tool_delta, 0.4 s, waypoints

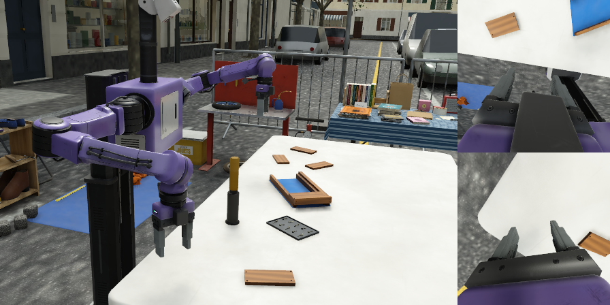R -123 544 1010, 0 100 0, 81 0 59, 66. L 165 369 1963, 0 100 1, -34 1 -94, 76. Base. Camera 1392, 1 28 96, 100 -3 0

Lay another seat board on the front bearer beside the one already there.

R499500500500500501500 L530436570500501557495 B500500500
